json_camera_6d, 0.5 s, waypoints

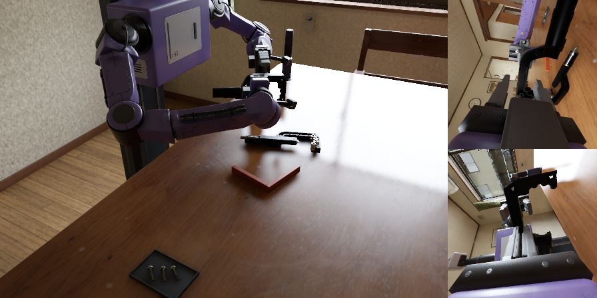R 96 -200 1126, -1 -50 87, 1 87 50, 7. L 128 -236 1172, 1 57 -82, 5 82 57, 52. Camera 600, -1 -85 -53
{"right": {"position": [0.096, -0.200, 1.126], "rotation": [1.000, -0.009, 0.001, 0.007, 0.868, 0.497], "gripper": 0.007}, "left": {"position": [0.128, -0.236, 1.172], "rotation": [-0.999, 0.047, 0.020, 0.050, 0.822, 0.567], "gripper": 0.052}}

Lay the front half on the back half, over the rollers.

{"right": {"position": [0.134, -0.181, 1.112], "rotation": [0.999, 0.049, -0.001, -0.049, 0.998, -0.035], "gripper": 0.000}, "left": {"position": [0.189, -0.240, 1.191], "rotation": [-0.915, 0.289, 0.282, 0.382, 0.398, 0.834], "gripper": 0.059}}
